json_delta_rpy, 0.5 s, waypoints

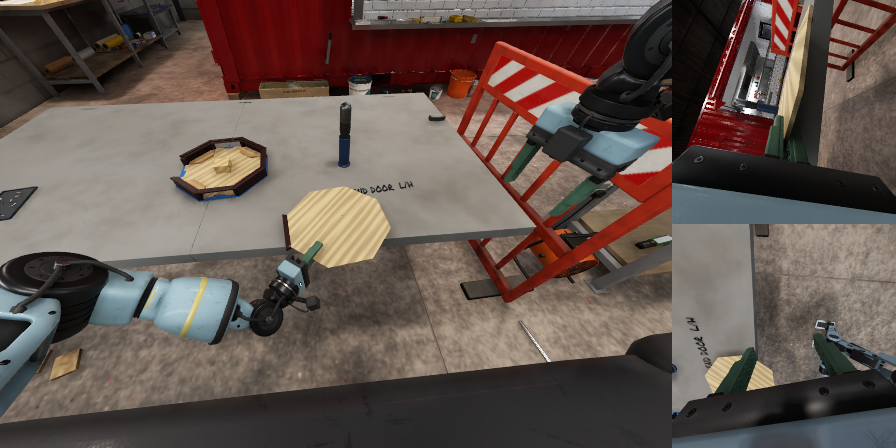R 452 -368 258, 0 0 -100, -96 -29 0, 79. L 530 12 16, 80 -60 0, 0 0 -100, 4. Base. Head -5 51. Camera 200 -7 517, 63 -6 -78, -9 -100 0

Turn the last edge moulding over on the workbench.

{"right": {"position": {"x": -0.1, "y": 0.0, "z": 0.2}}, "left": {"position": {"x": 0.1, "y": 0.0, "z": -7.0}, "rotation": {"roll": -0.2, "pitch": -0.3, "yaw": 0.0}, "grip": 0.00}}
